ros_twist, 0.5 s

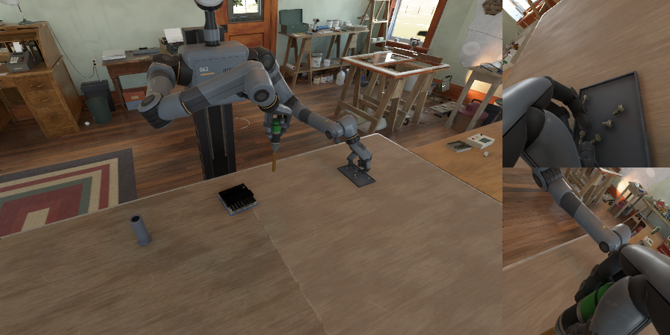R 505 80 297, -1 1 -100, -38 93 1, 26, tips 17 18 124, 25 59 125, 6 62 124, -14 43 56. L 529 506 14, 0 -1 -100, -89 -46 0, 5, tips 17 -32 108, 25 -61 109, 6 -44 75, -13 -41 67. Base. Camera 1181 -288 722, -74 30 -60, 38 92 -2

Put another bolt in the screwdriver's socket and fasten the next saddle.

right_twist: {linear: {x: 0.000, y: 0.000, z: 0.000}, angular: {x: 0.00, y: 0.00, z: 0.00}}
right_gripper: {position: 0.011}
right_thumb: {thumb_x: 0.000, thumb_y: 0.000, thumb_z: 0.000}
right_index: {index_x: 0.000, index_y: 0.000, index_z: 0.000}
right_middle: {middle_x: 0.000, middle_y: 0.000, middle_z: 0.000}
right_ring: {ring_x: 0.000, ring_y: 0.000, ring_z: 0.000}
left_twist: {linear: {x: 0.000, y: -0.001, z: -0.019}, angular: {x: 0.00, y: 0.00, z: 0.01}}
left_gripper: {position: 0.005}
left_thumb: {thumb_x: 0.000, thumb_y: 0.000, thumb_z: 0.000}
left_index: {index_x: 0.000, index_y: 0.000, index_z: 0.000}
left_middle: {middle_x: 0.000, middle_y: 0.000, middle_z: 0.000}
left_ring: {ring_x: 0.000, ring_y: 0.000, ring_z: 0.000}
cmd_vel: {linear: {x: 0.000, y: 0.000}, angular: {z: 0.000}}
